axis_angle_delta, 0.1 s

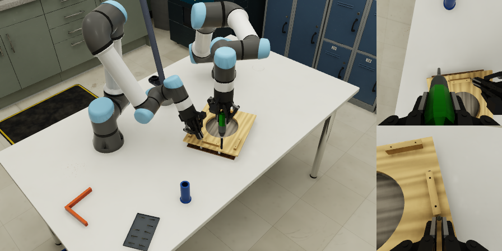R 400 -132 85, 47 10 -87, 18 -98 -2, 6. L 557 -152 285, 0 0 -100, -97 -26 0, 30. Camera 1286 -1001 1202, -56 51 -65, 69 72 -3

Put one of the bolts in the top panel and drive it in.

right position: 0.0 0.0 0.0; gripper: 0.0
left position: 0.0 0.0 0.1; gripper: 1.8
